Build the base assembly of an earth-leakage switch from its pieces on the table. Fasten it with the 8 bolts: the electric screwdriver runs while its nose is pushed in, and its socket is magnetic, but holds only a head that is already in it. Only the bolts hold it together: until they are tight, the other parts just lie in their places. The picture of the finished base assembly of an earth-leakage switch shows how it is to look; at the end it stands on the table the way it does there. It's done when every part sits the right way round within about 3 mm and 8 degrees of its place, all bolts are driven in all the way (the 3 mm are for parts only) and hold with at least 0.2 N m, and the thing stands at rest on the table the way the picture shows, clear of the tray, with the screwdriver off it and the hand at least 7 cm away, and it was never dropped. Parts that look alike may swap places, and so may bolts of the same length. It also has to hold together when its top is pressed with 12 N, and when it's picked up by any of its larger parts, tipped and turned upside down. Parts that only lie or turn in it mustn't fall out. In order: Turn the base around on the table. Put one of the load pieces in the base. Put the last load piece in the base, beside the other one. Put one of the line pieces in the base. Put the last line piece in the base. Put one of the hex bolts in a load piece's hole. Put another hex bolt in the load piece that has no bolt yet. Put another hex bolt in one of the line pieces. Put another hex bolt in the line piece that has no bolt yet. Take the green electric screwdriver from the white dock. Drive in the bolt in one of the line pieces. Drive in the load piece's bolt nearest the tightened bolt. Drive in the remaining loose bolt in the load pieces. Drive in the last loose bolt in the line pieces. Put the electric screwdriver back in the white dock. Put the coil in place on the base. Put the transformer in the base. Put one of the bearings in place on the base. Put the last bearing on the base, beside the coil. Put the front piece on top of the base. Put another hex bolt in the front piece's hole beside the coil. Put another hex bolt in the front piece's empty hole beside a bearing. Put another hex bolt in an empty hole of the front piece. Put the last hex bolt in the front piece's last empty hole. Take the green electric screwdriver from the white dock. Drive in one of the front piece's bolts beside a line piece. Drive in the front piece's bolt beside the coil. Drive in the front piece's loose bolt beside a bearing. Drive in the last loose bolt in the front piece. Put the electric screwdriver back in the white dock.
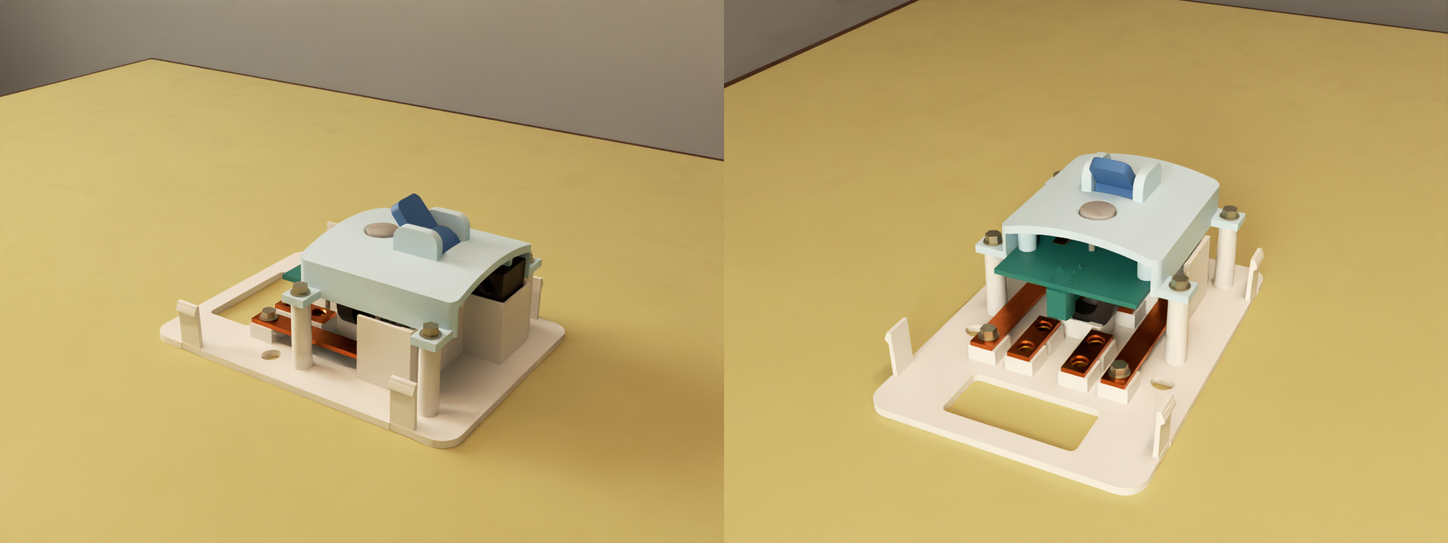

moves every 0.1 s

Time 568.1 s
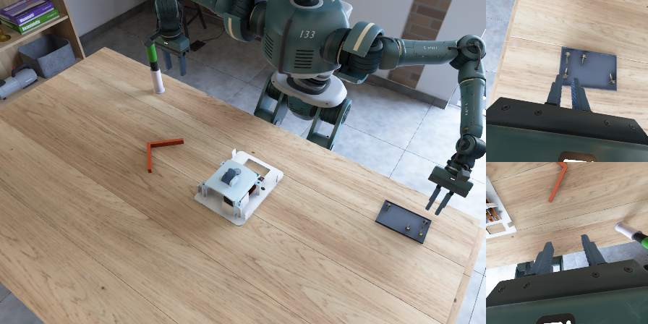C548 R444693525500600499418501557053e428647598 L644744419462579452421500561018e671665512

R497498505
hold
hold
hold
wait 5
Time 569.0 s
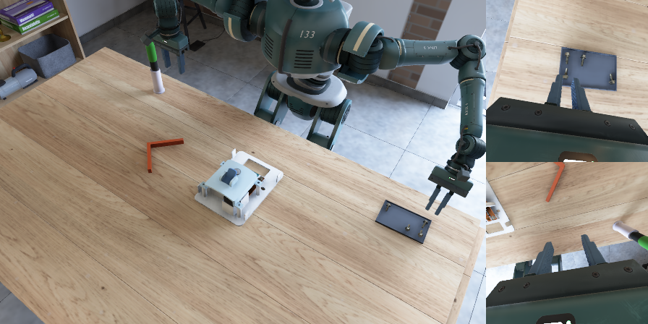C548 R443692526500600500418500557053e428648599 L644744419462579452421500561018e671665511

L499503498
L498508496
L496513493500501499500
L494515492
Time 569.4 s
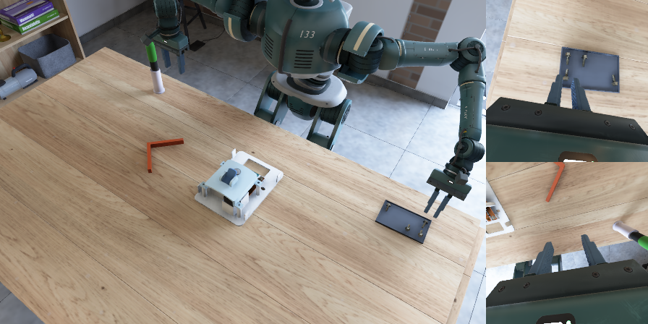C548 R443692526500600500418500557053e428648599 L643747417463579452421500562018e671666509

L494514492
L495511493
L496507496
L497502499e500504500
